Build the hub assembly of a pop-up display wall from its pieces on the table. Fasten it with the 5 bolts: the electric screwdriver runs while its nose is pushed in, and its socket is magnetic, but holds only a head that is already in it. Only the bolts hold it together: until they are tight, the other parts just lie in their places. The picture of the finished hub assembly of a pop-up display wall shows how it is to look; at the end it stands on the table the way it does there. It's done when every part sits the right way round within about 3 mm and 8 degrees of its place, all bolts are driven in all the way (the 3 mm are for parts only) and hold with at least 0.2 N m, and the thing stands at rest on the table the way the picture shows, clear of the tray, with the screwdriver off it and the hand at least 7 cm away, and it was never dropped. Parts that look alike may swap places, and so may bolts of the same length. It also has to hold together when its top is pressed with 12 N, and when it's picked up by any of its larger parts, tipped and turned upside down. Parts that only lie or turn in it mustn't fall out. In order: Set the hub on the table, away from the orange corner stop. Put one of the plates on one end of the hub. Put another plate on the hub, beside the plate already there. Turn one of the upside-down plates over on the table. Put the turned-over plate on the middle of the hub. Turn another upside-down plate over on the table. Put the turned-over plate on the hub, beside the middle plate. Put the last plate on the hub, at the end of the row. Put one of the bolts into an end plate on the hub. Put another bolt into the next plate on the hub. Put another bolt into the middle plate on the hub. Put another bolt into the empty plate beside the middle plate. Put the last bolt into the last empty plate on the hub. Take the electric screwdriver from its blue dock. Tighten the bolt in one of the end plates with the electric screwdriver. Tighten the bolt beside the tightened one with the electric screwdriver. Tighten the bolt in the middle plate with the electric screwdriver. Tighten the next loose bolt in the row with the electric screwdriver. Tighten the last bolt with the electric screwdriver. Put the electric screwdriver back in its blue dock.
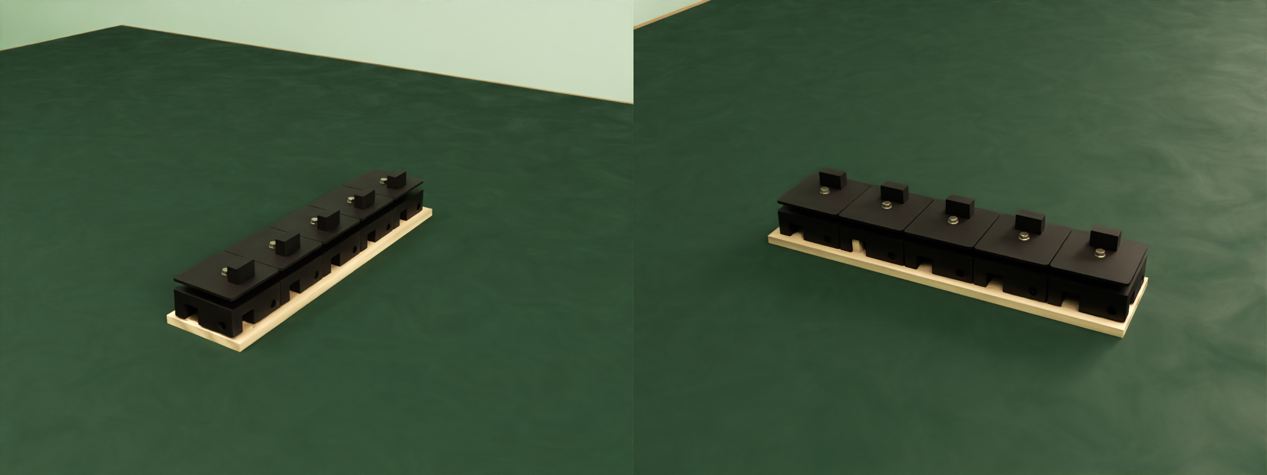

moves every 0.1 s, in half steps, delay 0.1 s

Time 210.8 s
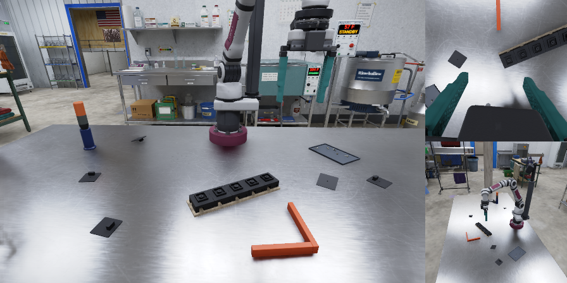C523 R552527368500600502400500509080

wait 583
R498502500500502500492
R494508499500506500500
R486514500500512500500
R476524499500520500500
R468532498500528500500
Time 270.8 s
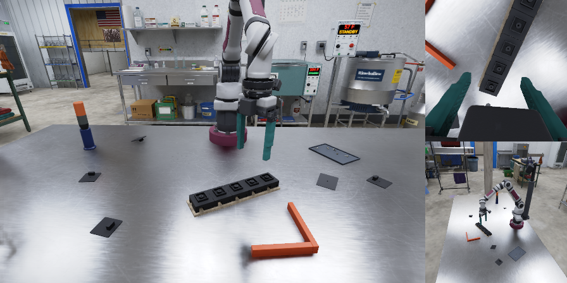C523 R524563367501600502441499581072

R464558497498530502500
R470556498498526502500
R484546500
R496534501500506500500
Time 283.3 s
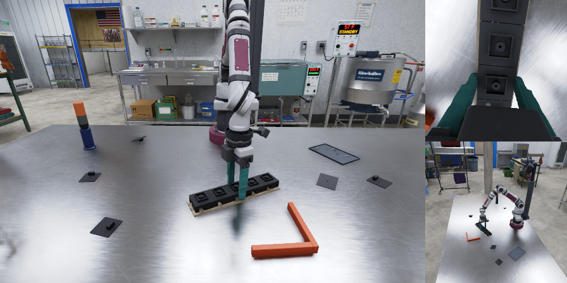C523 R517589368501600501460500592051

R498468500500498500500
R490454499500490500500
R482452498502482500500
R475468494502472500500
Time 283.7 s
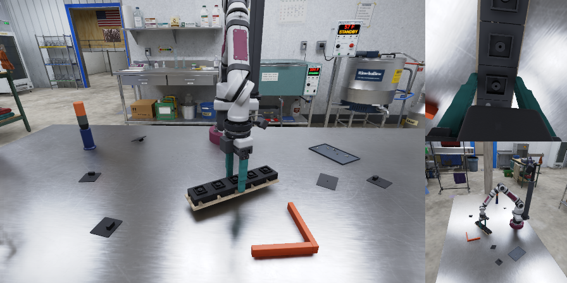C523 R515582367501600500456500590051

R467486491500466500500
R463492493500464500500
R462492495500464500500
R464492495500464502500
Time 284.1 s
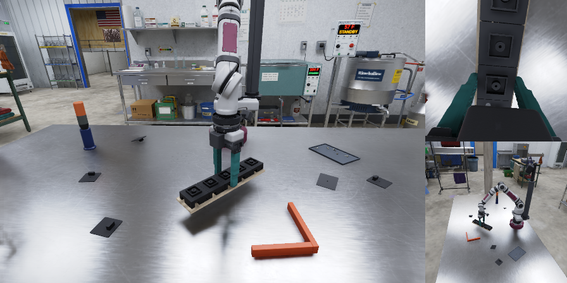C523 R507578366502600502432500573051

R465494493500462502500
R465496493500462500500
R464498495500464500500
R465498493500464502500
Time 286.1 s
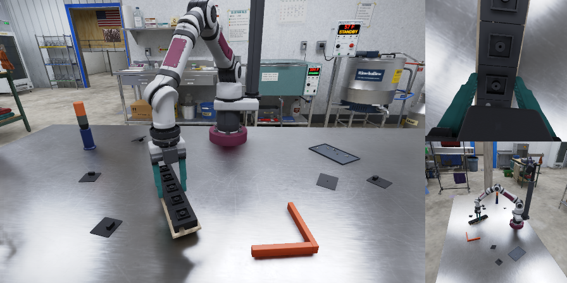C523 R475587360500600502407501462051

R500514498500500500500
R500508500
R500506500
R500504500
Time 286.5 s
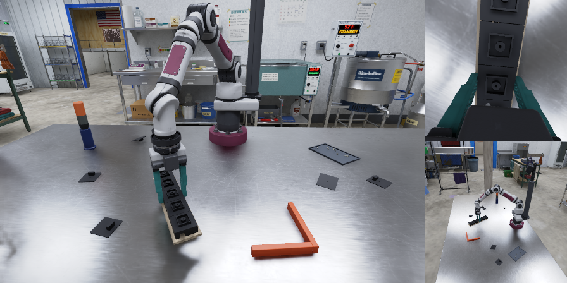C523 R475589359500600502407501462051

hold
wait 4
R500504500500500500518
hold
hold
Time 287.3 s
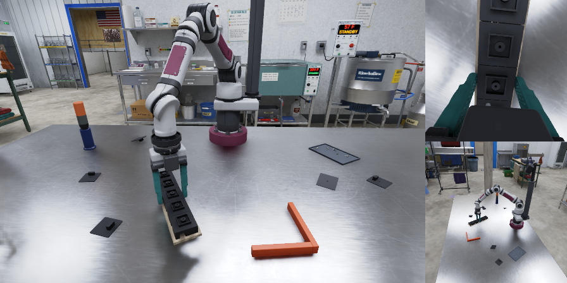C523 R475590359500600502407500462068

hold
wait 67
R500488500
R496470497500502500493
R482458487498512500500
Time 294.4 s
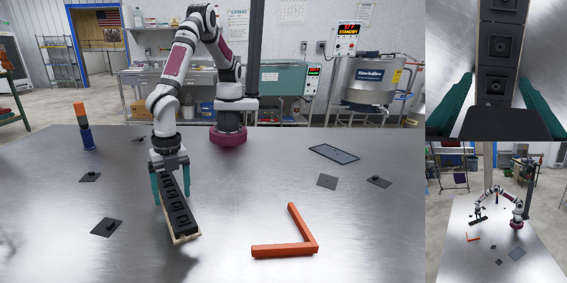C523 R475589359500600502407500462069

R463454475496522499500
R450456465494530499493
R445462460492534499500
R441466458492536499493
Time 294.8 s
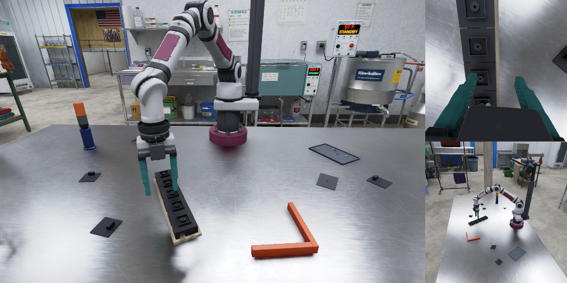C523 R466578354500600499402500479054

R441470458492536501500
R441474458490536501493
R441478458490536501500
R443490460492534501493
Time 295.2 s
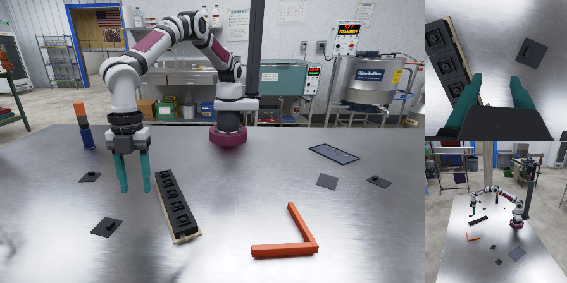C523 R453572345500600493400500506040

R446504466492532501500
R459528472492526501493
R472552480494516501500
R486556488496508501494
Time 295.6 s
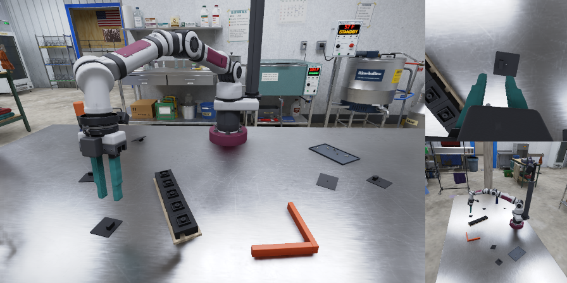C523 R444573340498599489403501526027

R493544495
R498528498
hold
hold
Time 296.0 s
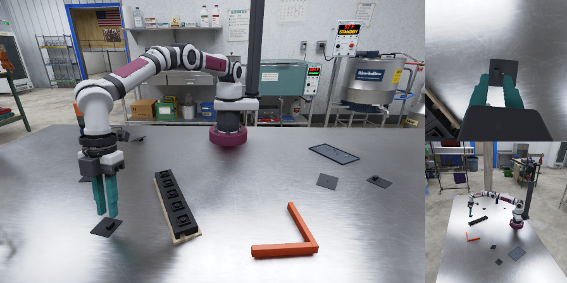C523 R442583338497599487404501529021

hold
hold
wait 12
R500510500
R498520500
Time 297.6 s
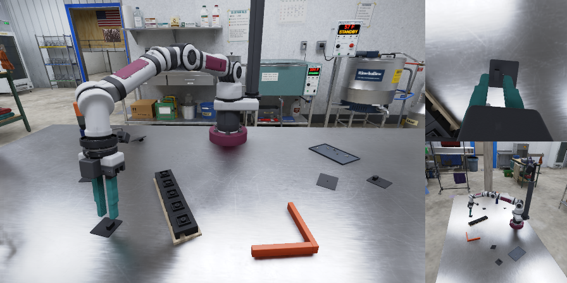C523 R442584338497599487404501529021

R498526498
R498528498
R498524498
R500520500
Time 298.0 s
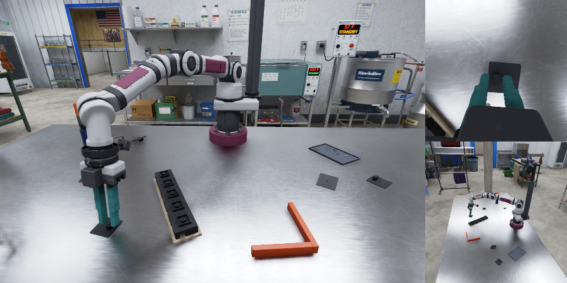C523 R442589338497599487404501529021

R500510500
hold
hold
R500500500502500500496
hold
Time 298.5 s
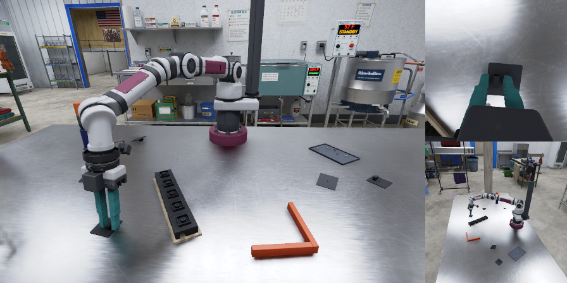C523 R442590338497599487404501529021

R500500500500498500496
R500500500500500500496
R500500500500500500496
hold
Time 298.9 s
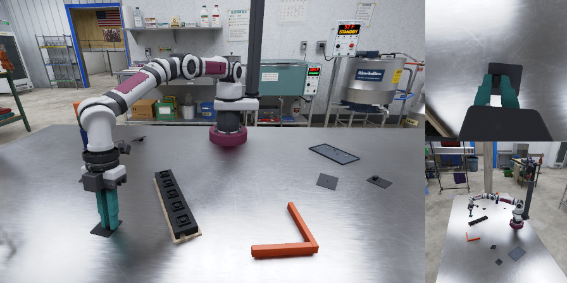C523 R442590338497599488404500529009

R500500500500500500497
hold
hold
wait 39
R500488502
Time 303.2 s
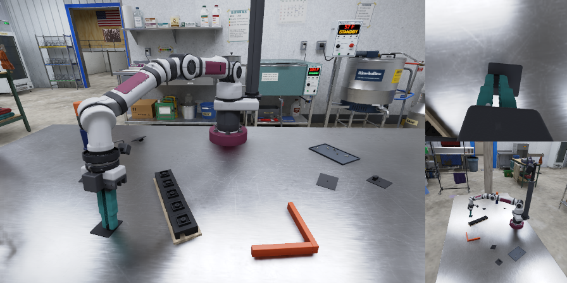C523 R442590338497599488404500529007

R502470502500502500500
R503462508500514500500
R506468515500526500500
R507478519500534500500
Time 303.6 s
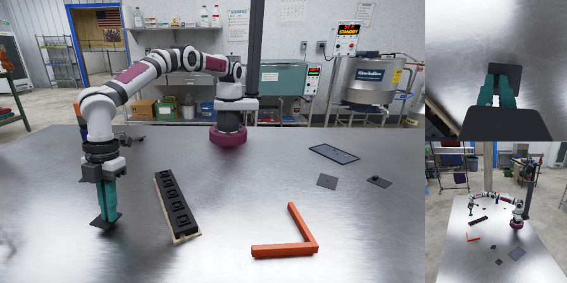C523 R442584340495599488408500538007

R509484523500538500500
R511486526500538500500
R511488526502538498500
R511490526502540498500
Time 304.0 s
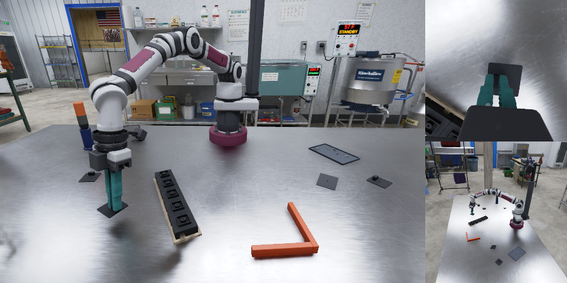C523 R444581345492599489422500562007

R511490526500540498500
R511490526500538500500
R509492525502538500500
R509492525502540498500
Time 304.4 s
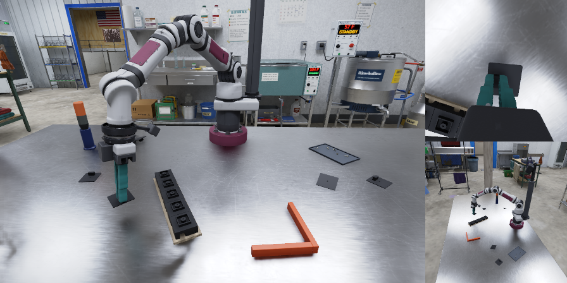C523 R446579350489599491440500580007

R511492526500540498500
R511492526500538500500
R511492526502538500500
R511490526502540498500
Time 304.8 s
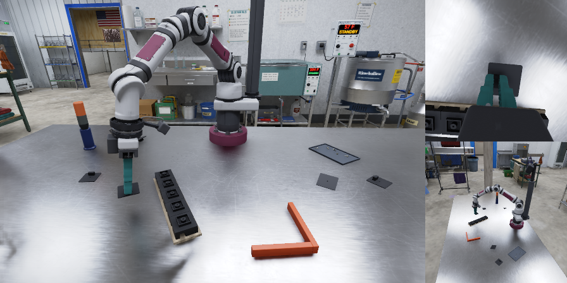C523 R449577356487599495469500595007

R510492528502540498500
R511492526500540500500
R511494526500538500500
R511494526500538500500
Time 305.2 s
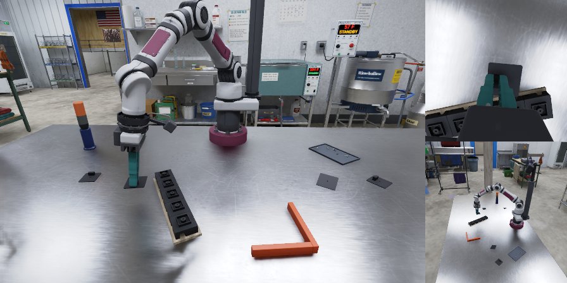C523 R451576362486599499499501600007

R511496526502538498500
R513494526502540498500
R513494526500540500500
R513496526500538500500
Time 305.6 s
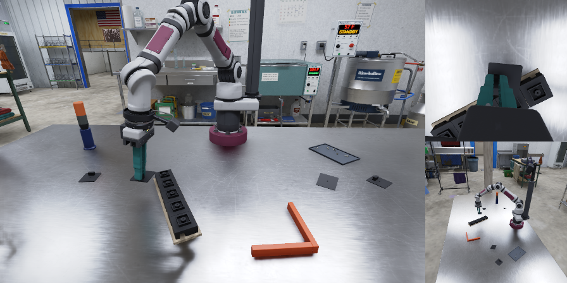C523 R454575367487599503524500597007

R511496526500538500500
R511496526502540498500
R511496526502540498500
R511496524500538500500
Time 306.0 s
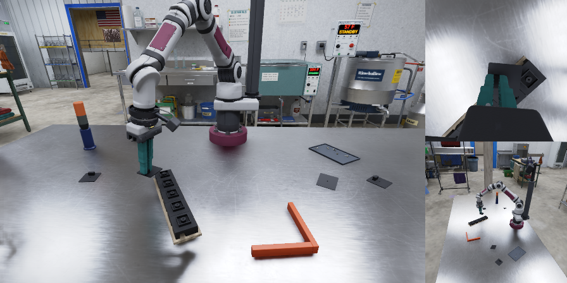C523 R457574373489599507551500586007

R511498524500538500500
R511498524500540500500
R511500526502540498500
R511500526502538498500
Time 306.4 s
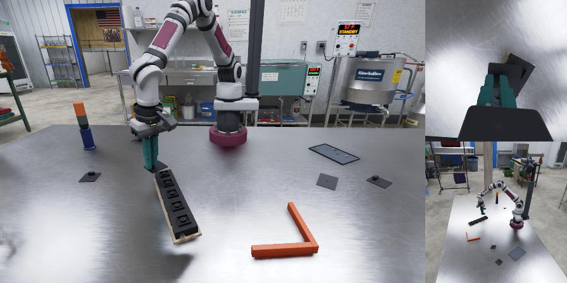C523 R460573379491599510576500565007

R511500526500538500500
R509500521500536500500
R509504519500534500500
R508516513500522500500
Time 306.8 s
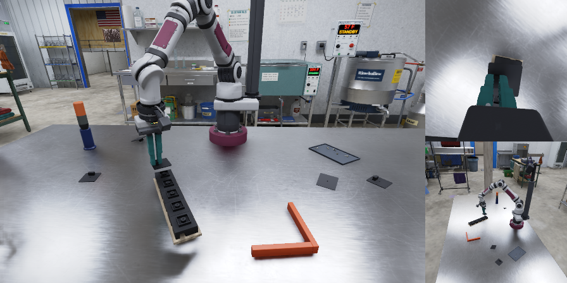C523 R462573383494599512590501545007

R505528505502510500500
R502526500
R500516500
hold
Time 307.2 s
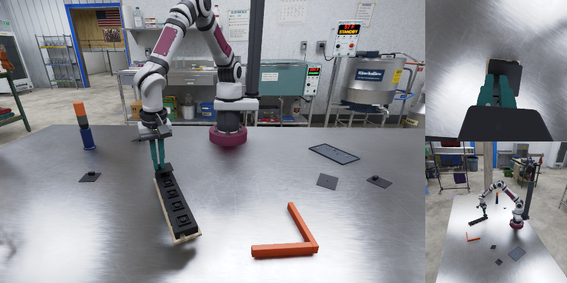C523 R463578384494599513593500537007

hold
hold
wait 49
R500506500498500500500
R502512500
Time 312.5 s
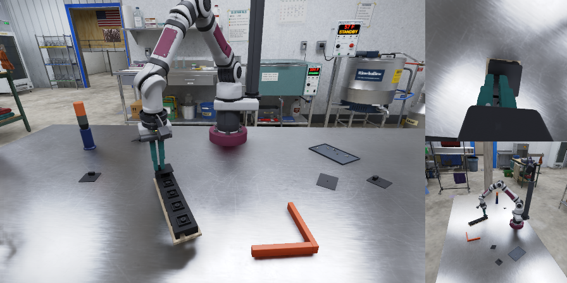C523 R463579384494599513593500538007

R502514500
R500512500
R500508500
R500506500
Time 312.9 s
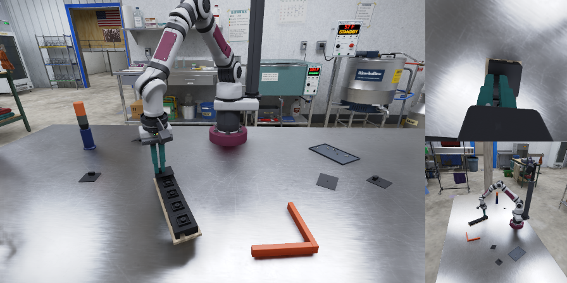C523 R463581384494599512593501538007

hold
hold
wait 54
R500500500500500500509
hold
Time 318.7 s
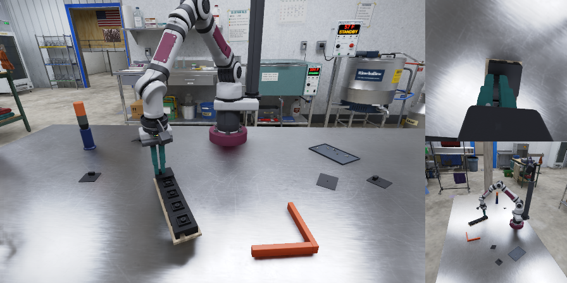C523 R463582384494599512593501538007

hold
hold
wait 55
R496490499
R492474501498502498514
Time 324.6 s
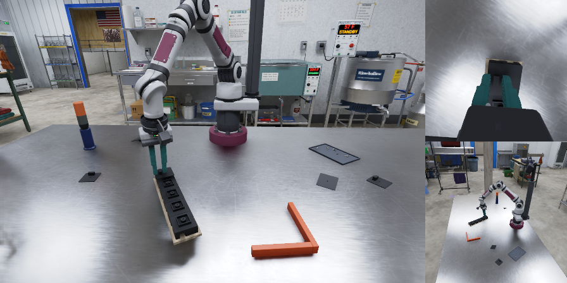C523 R463581384494599512593501538016

R471466504498506498500
R442464510496510499500
R421472515496514499500
R408482520494516499500
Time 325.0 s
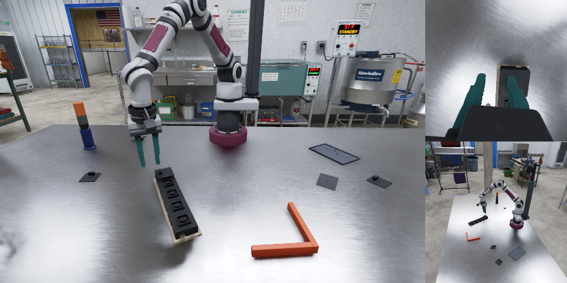C523 R452574386497599510595500531030

R400492520494516499500
R396496520494518501500
R398500522494518501500
R398502524494518501500
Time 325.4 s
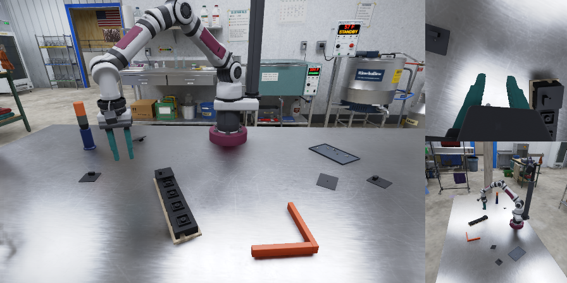C523 R431573391499600505598500518030

R396508522494518501500
R396516520492518501500
R409526516494516501500
R428536512496512501500
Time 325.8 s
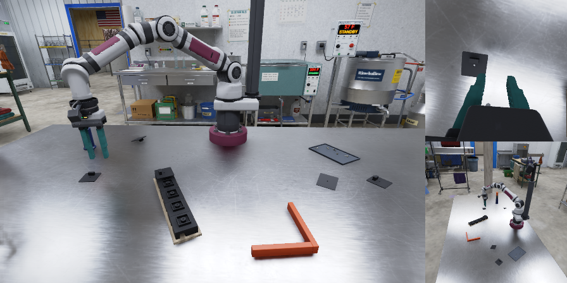C523 R410576395501600501600499506030

R453540508496508501500
R476536501
R490524499
hold
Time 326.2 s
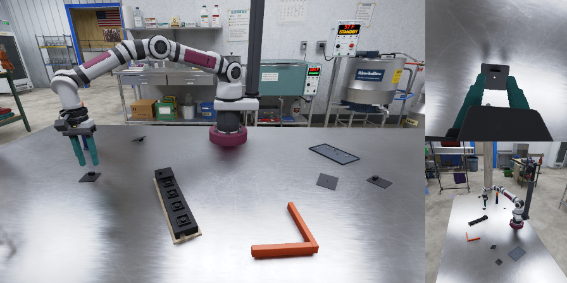C523 R404583396501600499600499502030

hold
hold
hold
hold
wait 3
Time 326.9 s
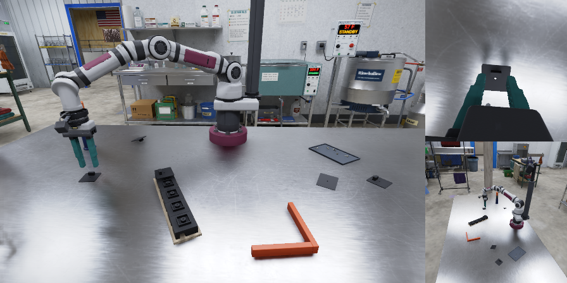C523 R404583396500600499600500502030

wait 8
R500502500
R500510500
R500518498
R500524498
R500528500
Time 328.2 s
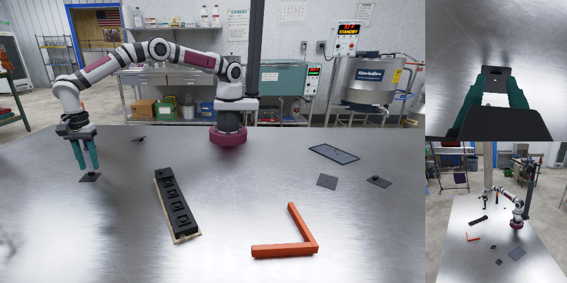C523 R404586396500600499600500502030

R500524500
R498518498
hold
R500502500
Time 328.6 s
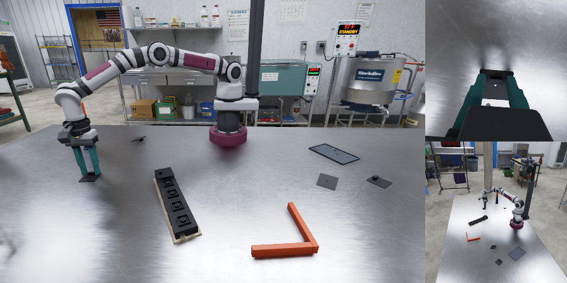C523 R404591396500600499600500502030

R500500500500500500496
R500500500
R500500500500500500496
R500500500500500500496
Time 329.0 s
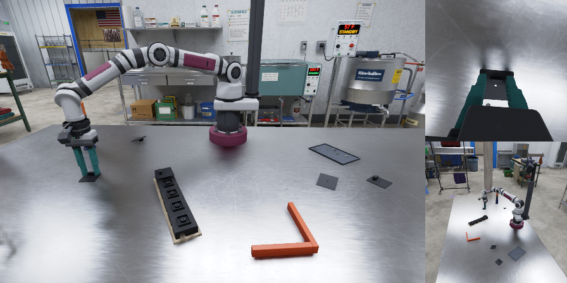C523 R404591396500600499600500502026

R500500500500500500496
R500500500500500500496
R500500500500500500496
R500500500500500500496
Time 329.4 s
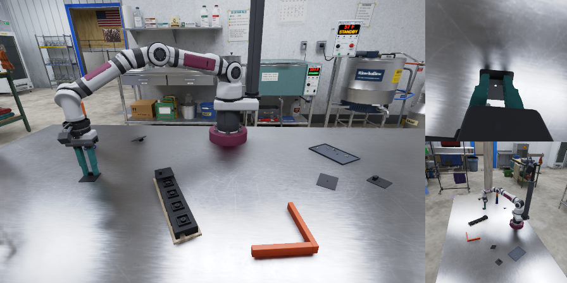C523 R404591396500600499600500502018

R500500500500500500496
hold
R500500500500500500496
R500500500500500500505
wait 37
R500498500
R502484500500498500500
R506468499500494500500
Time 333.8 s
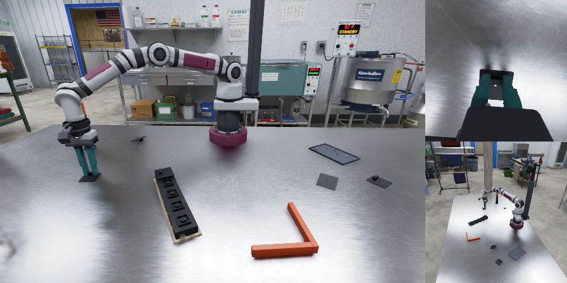C523 R404590396500600499600500502017

R517462494502486500500
R530464490502474500500
R540472487500466500500
R544478486500464498500
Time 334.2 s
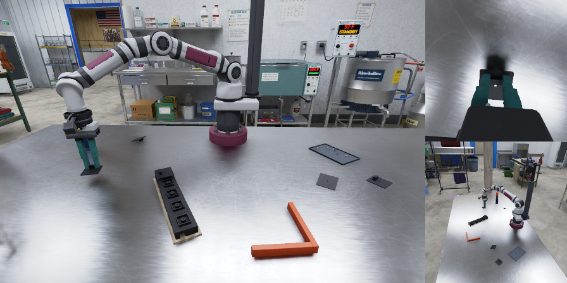C523 R408583394499600499599501516017

R545482484500462498500
R545486484500462498500
R545486484500462498500
R547486480500462498500
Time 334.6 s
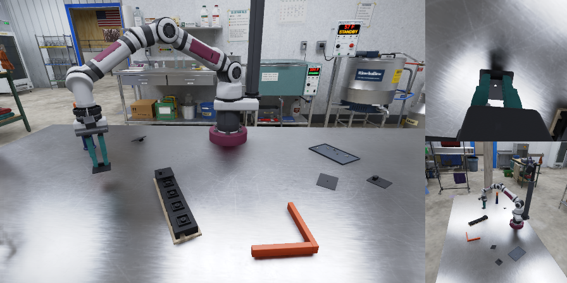C523 R418579391500600499589500546017

R547488480500462498500
R547490482500462500500
R545490484500464500500
R545490484500464498500
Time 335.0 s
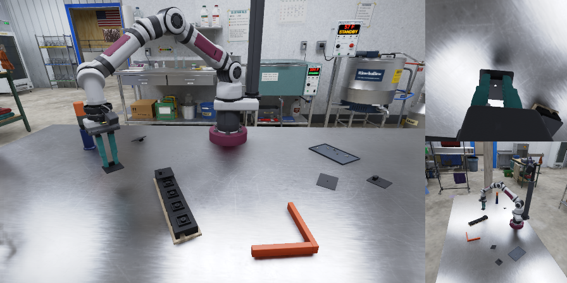C523 R428577387500600499572501569017

R545492484500462498500
R545492484500462498500
R545492484502462498500
R543494484502462500500
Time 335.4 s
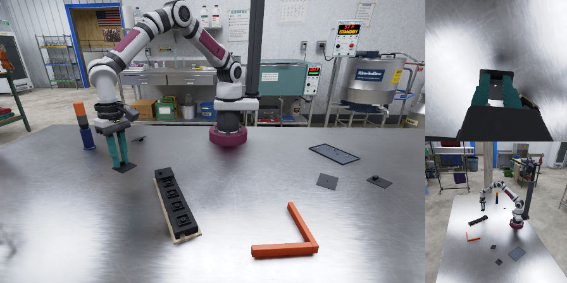C523 R436575383501600500553500585017

R543496484500462500500
R545494482500464498500
R545494484500464498500
R545496484500462498500
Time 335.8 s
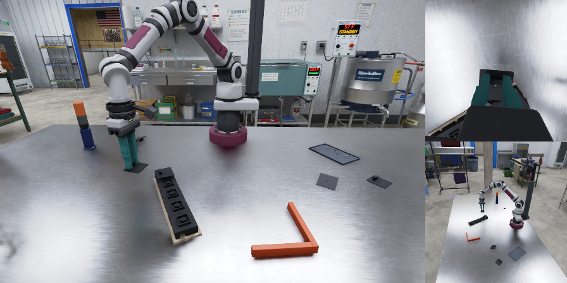C523 R446574379501600501524499597017

R545498484500462498500
R543500484500462498500
R545500484500462500500
R547498484500464500500
